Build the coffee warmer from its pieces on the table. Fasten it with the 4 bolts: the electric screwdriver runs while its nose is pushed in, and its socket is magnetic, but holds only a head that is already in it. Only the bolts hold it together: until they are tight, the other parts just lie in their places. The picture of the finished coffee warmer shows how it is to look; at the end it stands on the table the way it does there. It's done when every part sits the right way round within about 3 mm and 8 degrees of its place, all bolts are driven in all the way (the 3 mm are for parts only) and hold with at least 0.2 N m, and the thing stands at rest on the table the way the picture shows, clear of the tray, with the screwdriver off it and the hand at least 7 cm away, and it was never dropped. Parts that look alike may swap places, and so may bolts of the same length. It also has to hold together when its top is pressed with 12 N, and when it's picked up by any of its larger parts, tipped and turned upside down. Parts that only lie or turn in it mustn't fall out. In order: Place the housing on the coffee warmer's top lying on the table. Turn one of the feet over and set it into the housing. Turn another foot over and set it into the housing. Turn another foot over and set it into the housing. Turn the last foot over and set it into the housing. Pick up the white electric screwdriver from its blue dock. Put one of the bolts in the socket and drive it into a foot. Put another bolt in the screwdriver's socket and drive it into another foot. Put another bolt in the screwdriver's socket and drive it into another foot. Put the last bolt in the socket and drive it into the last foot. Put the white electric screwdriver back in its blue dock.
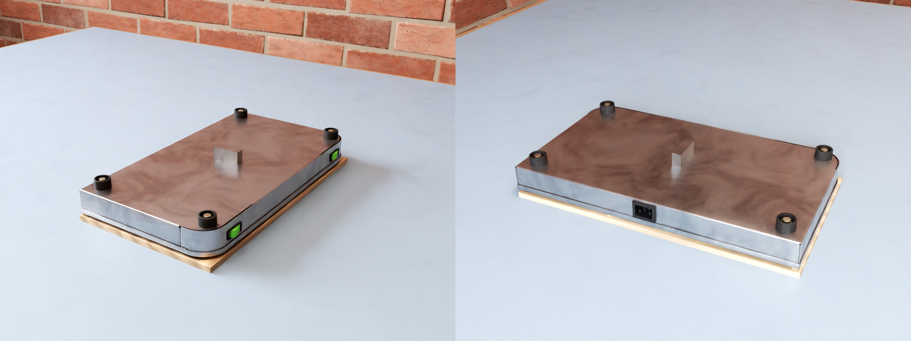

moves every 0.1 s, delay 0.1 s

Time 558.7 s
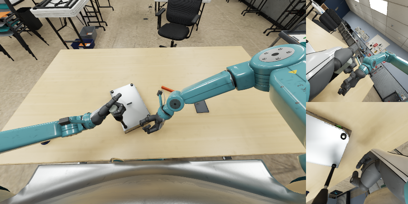C557 R486626293407528475534591475004t518533606i518560608m507544574e581547308 L475593295595494470469498405000t566406580i522461575m505464573e374563249 E499558

L499504500
hold
L499505500
hold
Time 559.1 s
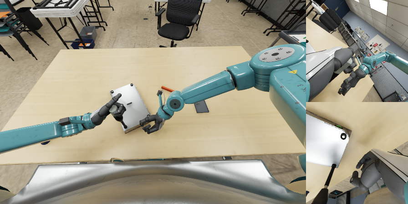C557 R486626293407528475534591475004t518533606i518560608m507544574e581547308 L475593295595494470470498405000t566406580i522461575m505464573e374564249 E499558

hold
L499505501
hold
hold
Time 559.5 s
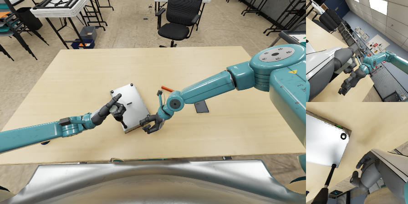C557 R486626293407528475534591475004t518533606i518560608m507544574e581547308 L475594296595494470469498405000t566406580i522461575m505464573e374564249 E499558

hold
L499505500
hold
hold
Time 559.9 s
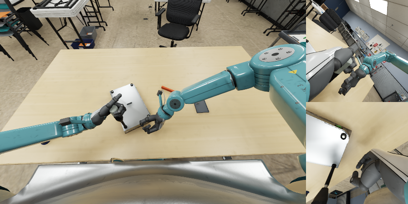C557 R486626293407528475534591475004t518533606i518560608m507544574e581547308 L475594295595494470469498405000t566406580i522461575m505464573e374564249 E499558

hold
L499505500
hold
hold
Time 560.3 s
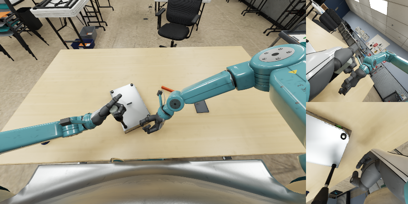C557 R486626293407528475534591475004t518533606i518560608m507544574e581547308 L475594295595494470469498405000t566406580i522461575m505464573e374564249 E499558

hold
L499505500
hold
L499505500
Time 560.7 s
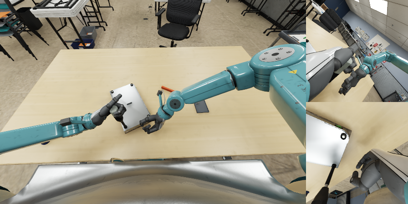C557 R486626293407528475534591475004t518533606i518560608m507544574e581547308 L475594295595494470469498405000t566406580i522461575m505464573e374564249 E499558

hold
L499505501
hold
L499505500
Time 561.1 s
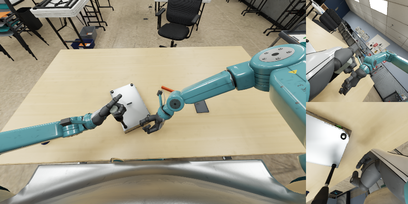C557 R486626293407528475534591475004t518533606i518560608m507544574e581547308 L475595296595494470470498405000t566406580i522461575m505463573e374564250 E499558

Lm500498492
hold
hold
hold
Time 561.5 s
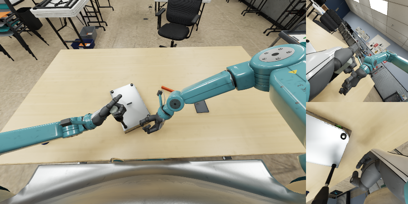C557 R486626293407528475534591475004t518533606i518560608m507544574e581547308 L475595295595494470470498405000t567406580i522461575m505464573e374564249 E499558

hold
hold
hold
hold
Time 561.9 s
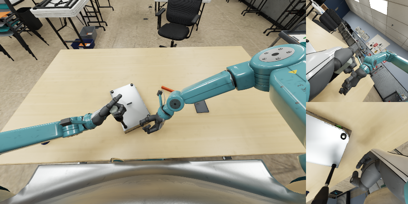C557 R486626293407528475534591475004t518533606i518560608m507544574e581547308 L475595295595494470470498405000t567406580i522461575m505464573e374564250 E499558

Le502510492
hold
hold
hold
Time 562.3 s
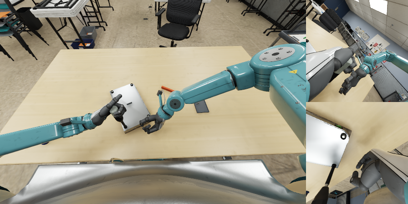C557 R486626293407528475534591475004t518533606i518560608m507544574e581547308 L475595295595494470469498405000t567406580i522461575m505464573e374566248 E499558

hold
hold
hold
hold
